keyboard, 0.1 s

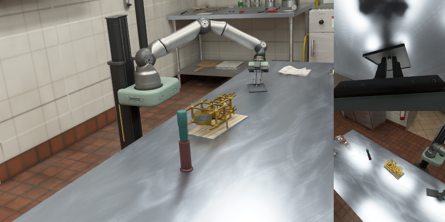R 449 662 2318, -23 79 -57, 92 0 -38, 12. Base. Camera 1443, -3 32 95, 100 9 0

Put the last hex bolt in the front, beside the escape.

> a1 f1
